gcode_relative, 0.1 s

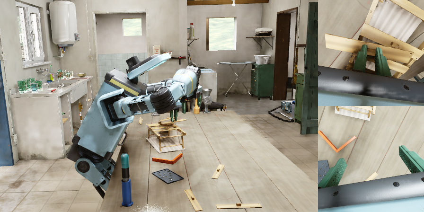R 468 -173 1062, 0 33 -94, 77 61 21, 110. L 381 84 931, 1 0 -100, -88 -47 -1, 17. Base. Camera 277 -1836 1416, 1 98 -20, 100 -1 -3

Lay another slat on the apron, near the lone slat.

T2 G91 G1 X-6.6 Y-21.5 Z-0.4 A0.0 B-0.2 C-2.7 S0.0
